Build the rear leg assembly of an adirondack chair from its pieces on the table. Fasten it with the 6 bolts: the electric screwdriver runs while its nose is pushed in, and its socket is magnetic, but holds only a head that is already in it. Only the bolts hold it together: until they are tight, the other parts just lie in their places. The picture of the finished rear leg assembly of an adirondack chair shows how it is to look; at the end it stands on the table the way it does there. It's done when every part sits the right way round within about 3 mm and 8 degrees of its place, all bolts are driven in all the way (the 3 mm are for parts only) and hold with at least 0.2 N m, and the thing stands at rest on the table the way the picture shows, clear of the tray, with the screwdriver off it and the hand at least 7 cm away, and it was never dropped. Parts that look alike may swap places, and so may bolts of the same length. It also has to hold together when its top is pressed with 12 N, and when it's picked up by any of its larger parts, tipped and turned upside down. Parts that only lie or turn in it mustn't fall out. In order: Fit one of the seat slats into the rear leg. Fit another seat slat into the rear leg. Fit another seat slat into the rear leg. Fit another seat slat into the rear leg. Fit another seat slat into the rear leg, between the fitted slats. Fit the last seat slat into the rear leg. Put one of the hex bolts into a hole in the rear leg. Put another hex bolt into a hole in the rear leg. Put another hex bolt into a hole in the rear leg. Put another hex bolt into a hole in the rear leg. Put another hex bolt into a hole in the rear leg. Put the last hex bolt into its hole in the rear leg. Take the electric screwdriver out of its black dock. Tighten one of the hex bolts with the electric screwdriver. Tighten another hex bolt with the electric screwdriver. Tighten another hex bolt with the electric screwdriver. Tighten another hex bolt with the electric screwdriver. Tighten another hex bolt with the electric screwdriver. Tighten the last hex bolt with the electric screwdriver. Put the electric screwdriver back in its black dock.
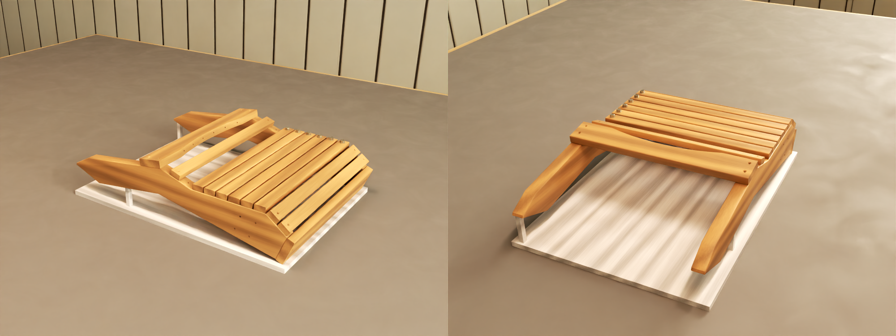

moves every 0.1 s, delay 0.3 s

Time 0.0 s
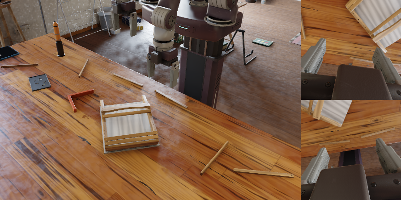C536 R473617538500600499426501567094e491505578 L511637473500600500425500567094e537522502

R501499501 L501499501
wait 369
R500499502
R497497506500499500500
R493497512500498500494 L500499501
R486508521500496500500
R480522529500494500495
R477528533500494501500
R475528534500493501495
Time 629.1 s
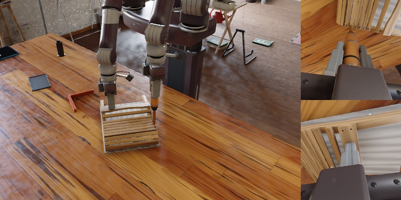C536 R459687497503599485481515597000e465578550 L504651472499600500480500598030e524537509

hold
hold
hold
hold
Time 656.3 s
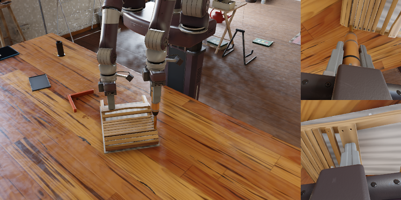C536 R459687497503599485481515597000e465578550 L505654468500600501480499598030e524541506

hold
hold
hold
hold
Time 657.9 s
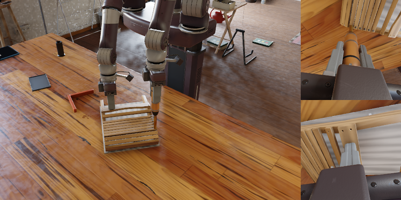C536 R459687497503599485481515597000e465578550 L505654468500600501480499598030e524541506

hold
hold
hold
hold
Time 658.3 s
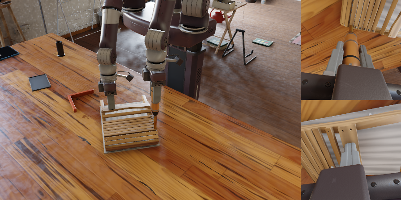C536 R459687497503599485481515597000e465578550 L505654468500600501480499598030e524541506

hold
hold
hold
hold
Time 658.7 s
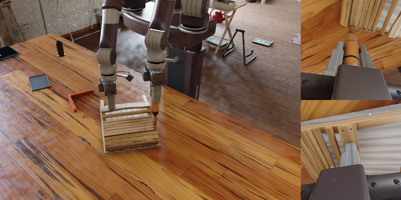C536 R459687497503599485481515597000e465578550 L505654468500600501480499598030e524541506

hold
hold
hold
hold
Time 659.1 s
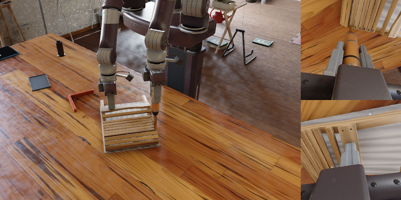C536 R459687497503599485481515597000e465578550 L505654468500600501480499598030e524541506

hold
hold
hold
hold
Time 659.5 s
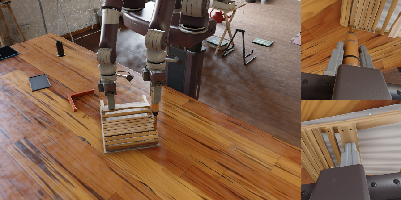C536 R459687497503599485481515597000e465578550 L505654468500600501480499598030e524541506

hold
hold
hold
hold
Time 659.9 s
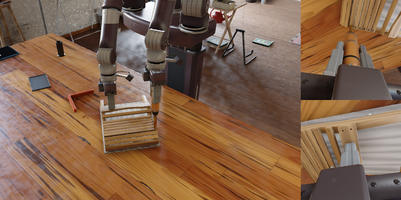C536 R459687497503599485481515597000e465578550 L505654468500600501480499598030e524541506

hold
hold
hold
hold
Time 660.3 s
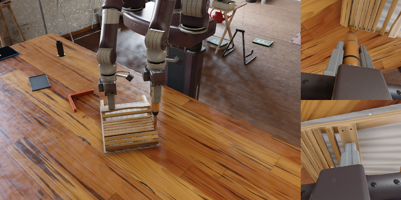C536 R459687497503599485481515597000e465578550 L505654468500600501480499598030e524541506

hold
hold
hold
hold
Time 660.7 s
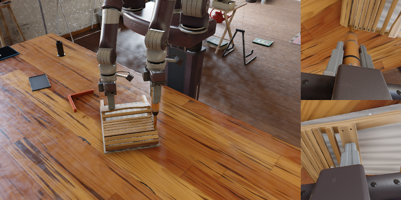C536 R459687497503599485481515597000e465578550 L505654468500600501480499598030e524541506

hold
hold
hold
hold
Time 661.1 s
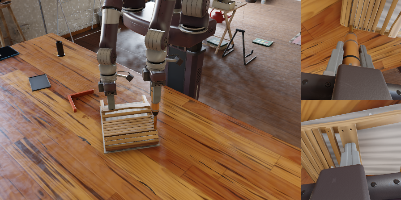C536 R459687497503599485481515597000e465578550 L505654468500600501480499598030e524541506

hold
hold
hold
hold
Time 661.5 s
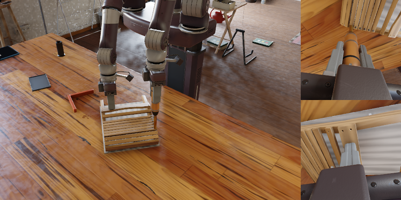C536 R459687497503599485481515597000e465578550 L505654468500600501480499598030e524541506

hold
hold
hold
hold
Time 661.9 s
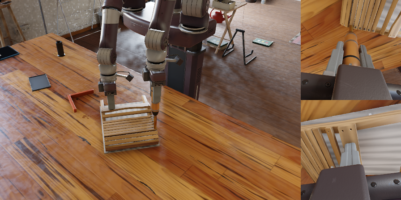C536 R459687497503599485481515597000e465578550 L505654468500600501480499598030e524541506

hold
hold
hold
hold
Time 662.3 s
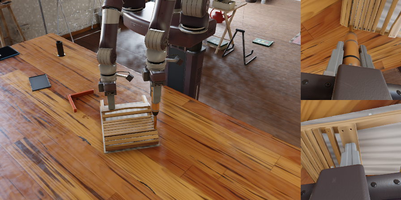C536 R459687497503599485481515597000e465578550 L505654468500600501480499598030e524541506

hold
hold
hold
hold
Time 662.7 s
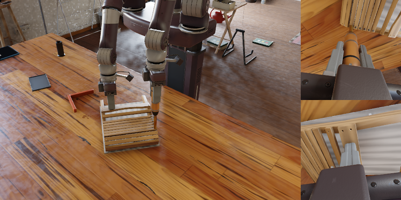C536 R459687497503599485481515597000e465578550 L505654468500600501480499598030e524541506

hold
hold
L500499502
L499493502
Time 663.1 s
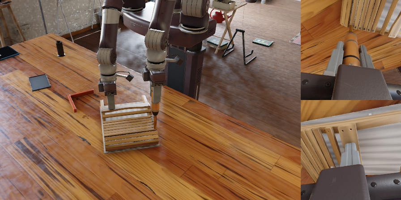C536 R459687497503599485481515597000e465578550 L505654468500600501480499598030e524541506

L494487506499502500500
L485480512500505500500
L477481519500507500500
L472487524500509500500
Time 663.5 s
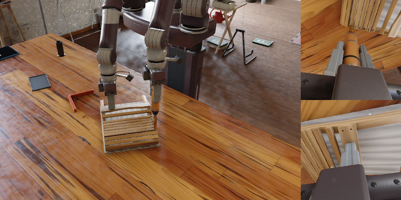C536 R459687497503599486481515597000e465578550 L505652468500600500480500598030e523539508

R500498504 L469490526500511500500
R498491507 L467490527500511501500
R493484515500500500514 L467489528501510501500
R485482529502500500507 L467488530501510500500
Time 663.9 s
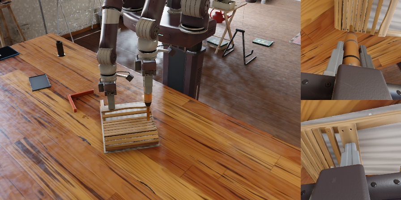C536 R459687497503599486481515597000e465578551 L493646478500600499494501600030e519535516

R479482539502500500495 L467487531500511500500
R475483543502500501500 L467488530500511500500
R474482545503500501503 L466489530500511501500
R474482544504500500500 L466490531500511501500
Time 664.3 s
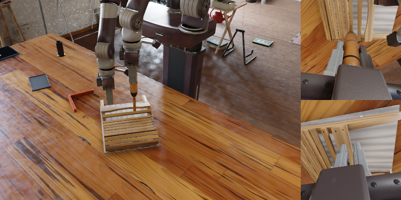C536 R454681505503599487481514597006e462568556 L480642488500600500507500600030e513533523

R474482544504500501504 L466489531500511500500
R474482544503500501500 L466488530501510500500
R474482543503500501504 L466488528501510501500
R475482543504500501500 L467489528500511501500
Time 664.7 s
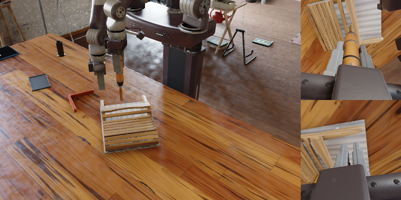C536 R442673526502600490481510598016e455557566 L464637502500600499525501597030e507533531

R476483542504500501504 L467489527500511501500
R476484542 L467490527500511500500
R476484542503500500503 L468490527500511500500
R476484542504500501500 L470490527501510501500
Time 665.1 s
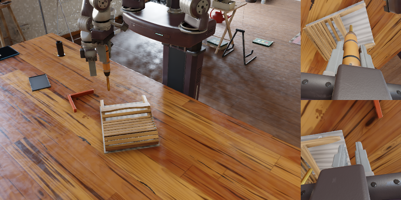C536 R432666541501600493481507598024e450548577 L451633512500600500538500593030e501534536

R478485539504500501503 L473491524501509501500
R481487534 L477495520500507501500
R487494525503501501500 L484500514500505501500
R493503514 L493505507
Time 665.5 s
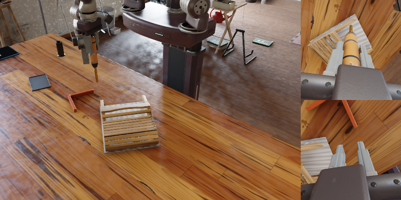C536 R421660559500600496480504598030e446542588 L438629524500600500551500586030e494537541

R498506505 L499506502501501501500
hold
hold
R502499501
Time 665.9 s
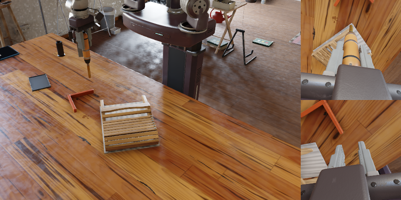C536 R416659568500600499481501598030e444542591 L431631529499600500557500582030e491540543

hold
hold
hold
hold
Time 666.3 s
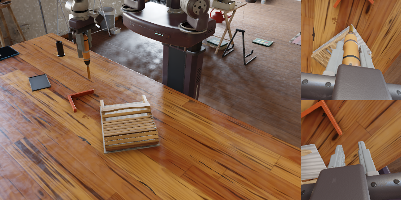C536 R416659568500600499481501598030e444542591 L431631529499600501557500582030e491540543

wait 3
B501495494
B502486483
B504477470
B505468459
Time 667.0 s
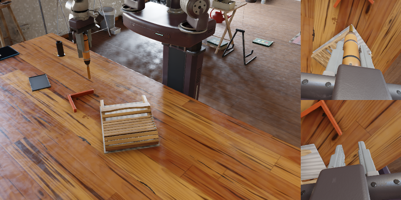C536 R416659568499600499481501598030e443542592 L431631529499600501557500582030e490540543

B506459448
B506451439
B507445432
B507442427
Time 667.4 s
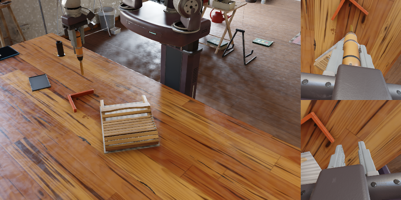C536 R404659584499600500491500600030e432542608 L416631544499600501565500576030e473540555

B507439423
B507438422
B507439423
B507441426
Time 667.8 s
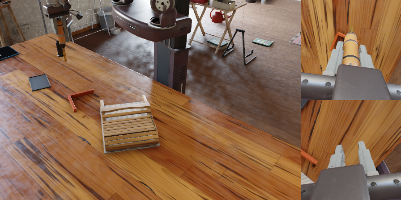C536 R384659624499600500512500599030e416542643 L387631582499600501579500561030e445540582

B507446431
B506451438
B505459448
B505466457
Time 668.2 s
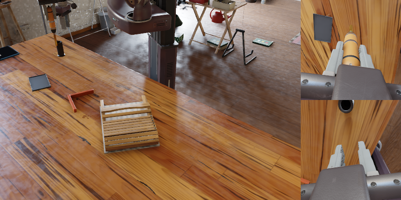C536 R373660671499600499534501594030e408542681 L366631629500600501591500542030e423540615

B504475469
B503485481
hold
hold
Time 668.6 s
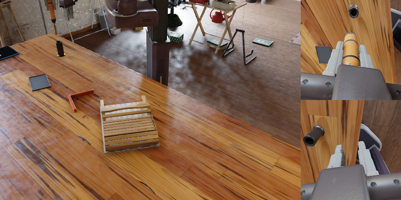C536 R372659704499600499548501588030e408542703 L358631664500600501596500527030e414540636

hold
hold
hold
hold
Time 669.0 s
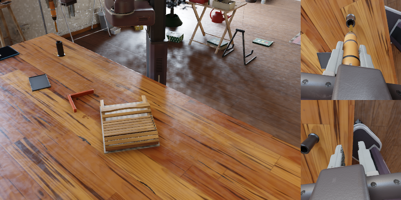C536 R372659706499600500549501587030e408542705 L358631666500600501597500526030e413540638

hold
hold
hold
hold
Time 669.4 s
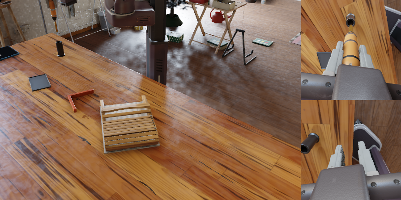C536 R371659706499600500549501587030e407542706 L358631666500600501597500526030e413540638

hold
hold
hold
hold
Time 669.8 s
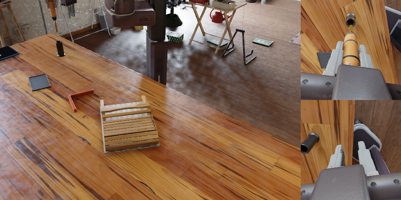C536 R372659706499600500549501587030e408542706 L358631666500600501597500526030e413540638

hold
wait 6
R501504498 L501503498
R500511497 L502510497
R499512496500499500500 L502517496
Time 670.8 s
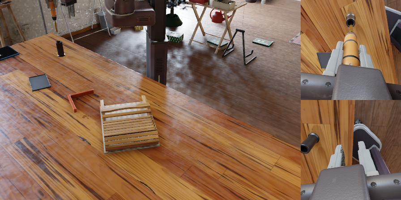C536 R372659706499600500549501587030e408542706 L358631666500600501597500526030e413540638

R499508497 L502523496
R501504498 L502521497
R501501499 L502515499
L502507500
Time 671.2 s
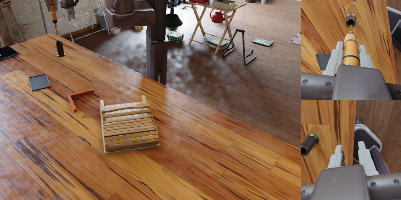C536 R371664705500600500548500587030e405545705 L358639665500600501597500526030e410543639

hold
L501498499
hold
hold
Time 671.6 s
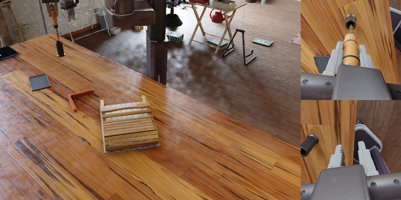C536 R371665705499600500548501587030e404546705 L358643665500600501597500526030e409545640

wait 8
L501501499
L500508500
L500516500
R501499499 L501522499
L501526499
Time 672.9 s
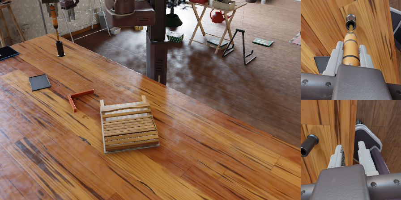C536 R371665705499600500549501587030e404546705 L358645665500600501597500526030e408546640

L502528498
L502526499
L502523499
L502519500
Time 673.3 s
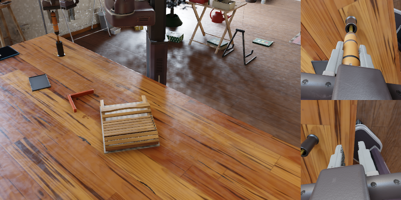C536 R371665705499600500548501587030e404546705 L358657665500600501597500526030e405553641

L501512499
L501508499
L501507499
L502505500
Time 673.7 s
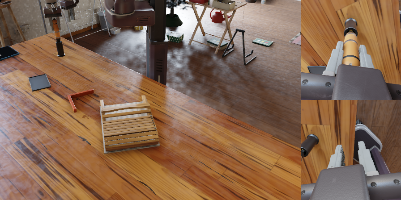C536 R371665705499600500549501587030e404546705 L358665665500600501597500526030e403559643

L501501500
L501500500500499500525
hold
L501499500501500500500
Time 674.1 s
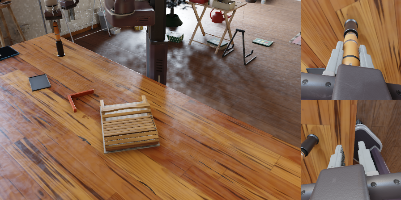C536 R371665705499600500548501587030e404546705 L358668665500600500597500526030e402561643

hold
hold
hold
hold
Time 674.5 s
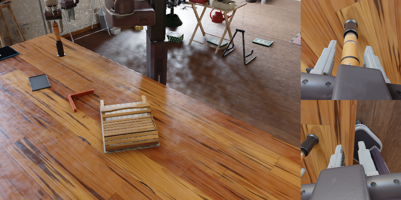C536 R371665705499600500549501587030e404546705 L358668665500600501596500527055e402561643

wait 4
L501492500
L501483500
L501472500
L501464500
L501460499
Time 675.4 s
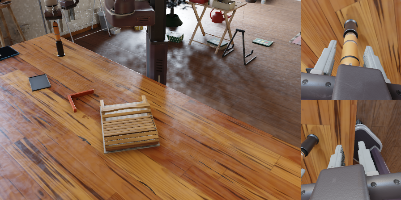C536 R371665705499600500549501587030e404546705 L358666665500600501596500527055e403559643

L502463499
L502473498
L501482498
L501491498
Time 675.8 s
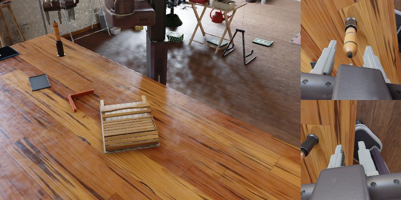C536 R371665705499600500549501587030e404546705 L358651665499600501596500527055e407549641

hold
L502499499
hold
hold
